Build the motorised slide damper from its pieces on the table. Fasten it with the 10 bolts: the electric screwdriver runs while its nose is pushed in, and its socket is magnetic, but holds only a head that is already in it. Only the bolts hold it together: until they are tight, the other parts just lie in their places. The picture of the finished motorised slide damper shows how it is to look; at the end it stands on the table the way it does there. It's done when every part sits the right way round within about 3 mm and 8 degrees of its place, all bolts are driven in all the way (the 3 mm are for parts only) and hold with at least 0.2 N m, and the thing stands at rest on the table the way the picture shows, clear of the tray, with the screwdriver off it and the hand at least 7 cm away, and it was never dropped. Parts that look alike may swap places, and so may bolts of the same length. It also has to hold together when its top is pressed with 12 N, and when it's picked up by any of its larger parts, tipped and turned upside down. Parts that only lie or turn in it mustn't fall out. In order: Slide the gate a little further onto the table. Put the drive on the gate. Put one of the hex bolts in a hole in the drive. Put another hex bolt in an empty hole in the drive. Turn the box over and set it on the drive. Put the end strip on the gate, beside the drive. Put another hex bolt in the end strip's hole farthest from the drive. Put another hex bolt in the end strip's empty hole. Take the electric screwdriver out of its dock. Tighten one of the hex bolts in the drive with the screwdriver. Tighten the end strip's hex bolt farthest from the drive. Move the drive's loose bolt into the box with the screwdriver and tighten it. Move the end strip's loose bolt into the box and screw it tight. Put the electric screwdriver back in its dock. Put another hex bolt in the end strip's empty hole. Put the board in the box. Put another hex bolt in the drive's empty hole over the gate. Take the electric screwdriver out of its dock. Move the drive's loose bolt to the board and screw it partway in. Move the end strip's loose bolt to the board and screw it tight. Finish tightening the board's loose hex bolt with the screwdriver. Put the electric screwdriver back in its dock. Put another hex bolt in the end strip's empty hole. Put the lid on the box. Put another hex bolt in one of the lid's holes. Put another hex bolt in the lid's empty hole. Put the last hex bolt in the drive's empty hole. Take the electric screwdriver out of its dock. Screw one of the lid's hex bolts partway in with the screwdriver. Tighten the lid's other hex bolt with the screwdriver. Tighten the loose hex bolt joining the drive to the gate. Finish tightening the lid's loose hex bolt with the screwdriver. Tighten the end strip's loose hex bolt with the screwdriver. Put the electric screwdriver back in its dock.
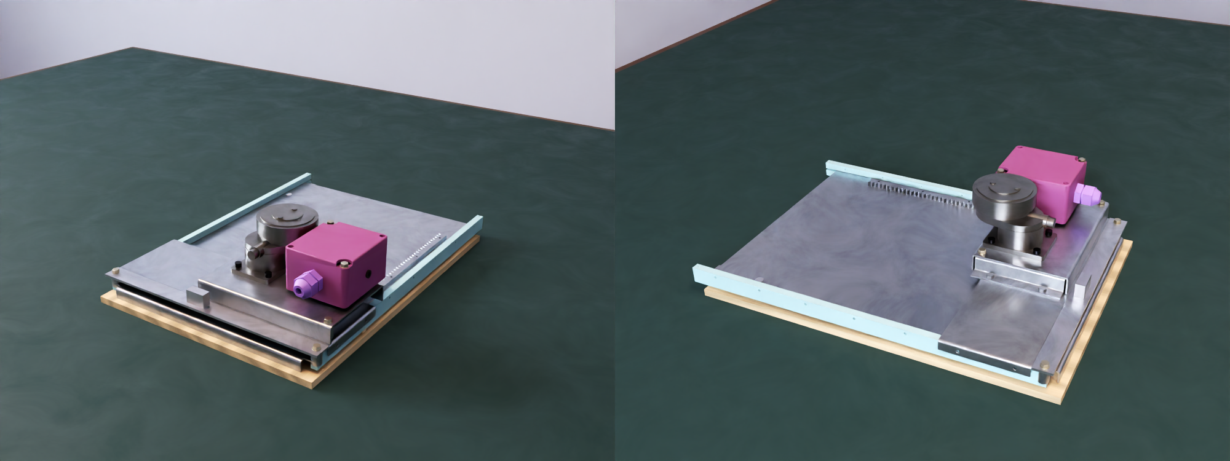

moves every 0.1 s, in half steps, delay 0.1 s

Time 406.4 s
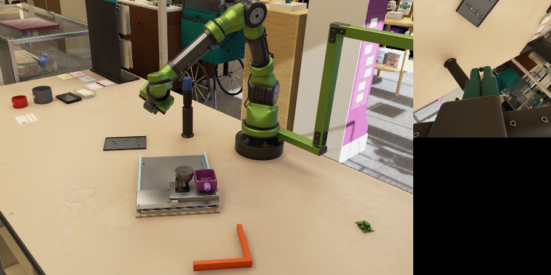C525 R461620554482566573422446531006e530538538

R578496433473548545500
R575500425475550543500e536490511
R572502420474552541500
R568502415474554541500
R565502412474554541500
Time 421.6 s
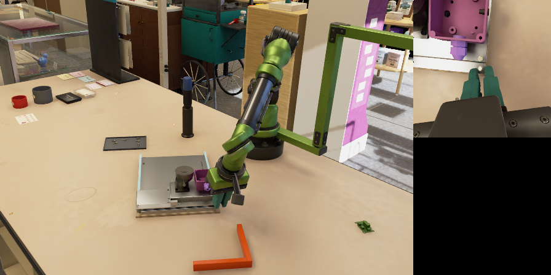C525 R511655475485593533592501539010e549555512

R488460502499508503500
R473442507496518506540
R450436513492528507540
R429440522489536510540
R415448530489540510540
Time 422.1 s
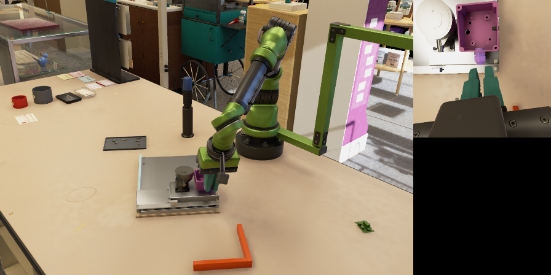C525 R503641477486594531597507523010e547550517

R410456534489542510540
R411458537489544510531
R415460540489544510500
R418462545489544510500
R423462552489544510500
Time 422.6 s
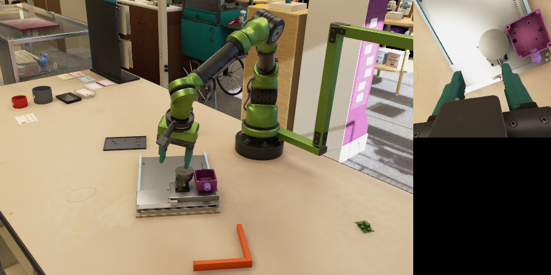C525 R478629487488596526597517481056e539547522

R427462559491546510500
R432462566490548508500
R441464574488548508500
R451464583488548508500
R466466590490548508500
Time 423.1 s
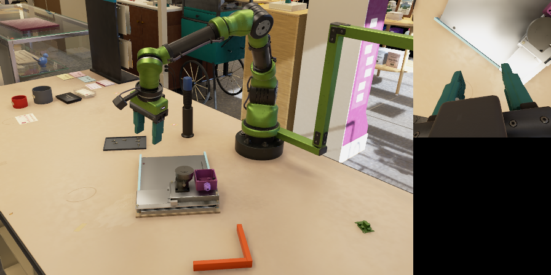C525 R460619505491598520576519438056e532544528

R478468595491548505500
R489470595491548505500
R498470596491548505500
R508472597491548505500
R515476597492548503500
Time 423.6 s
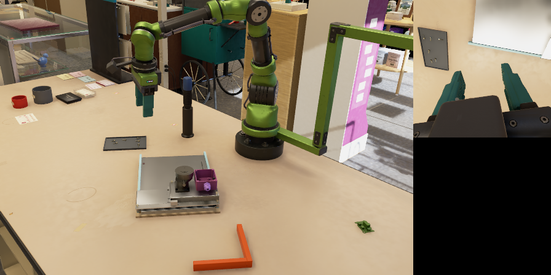C525 R455610532493599513539515409056e533537539

R521478596492546503500
R527480596492546503500
R526486574496534501500
R517492543497520499500
R510496524499512498500
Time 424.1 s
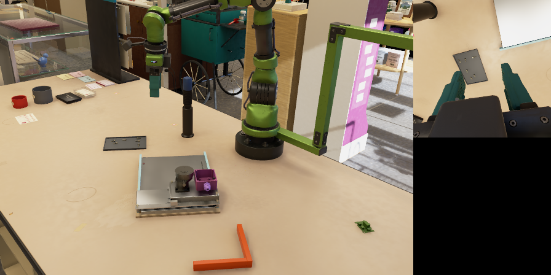C525 R461605555496600509501509400056e539531557

R509498520500510500500
R511498519498508501500
R509496520498508501500
R509498520500510500500
R511500519499510498500
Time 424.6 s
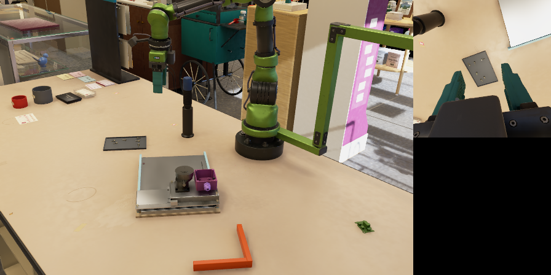C525 R463604561496600508492507401056e541530566

R511498519497510499500e508500518
R509496520498510501500
R510496522498510501500e513500506
R510496516498508501500
R508498518500508500500e509500497
